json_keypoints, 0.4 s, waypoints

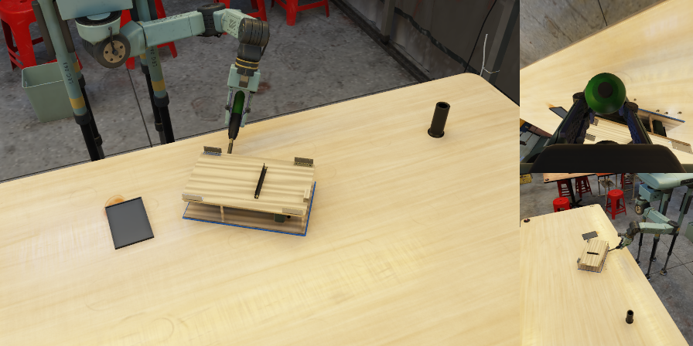R 549 293 847, 25 -34 -91, 40 89 -22, 30. Base. Camera 1669 -11 1713, -69 23 -68, 34 94 -3
{"arm": {"points": [519.4, 333.9, 955.7, 539.0, 270.9, 852.3, 558.9, 315.6, 841.1]}, "base": [0.0, 0.0, 0.000]}

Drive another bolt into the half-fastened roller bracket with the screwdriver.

{"arm": {"points": [516.5, 319.3, 966.4, 542.6, 283.2, 854.5, 553.5, 301.7, 853.1]}, "base": [-0.1, -0.4, 0.000]}
